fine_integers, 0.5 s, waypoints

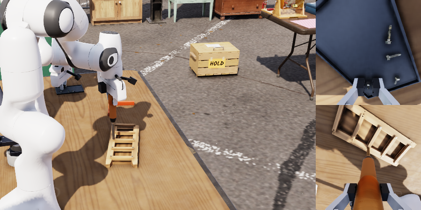R 381 20 219, 1 0 -100, 24 -97 0, 34. L 224 682 18, 0 0 -100, -49 -87 0, 11. Camera 111 -1511 940, 26 86 -43, 96 -28 2
38065,2001,21870,-31160,-3793,-190,3434,22402,68209,1772,30394,-7924,-28,1141

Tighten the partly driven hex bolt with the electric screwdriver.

38005,1942,21518,-31148,-3785,-204,0,22415,68215,1608,30393,-7941,-26,41
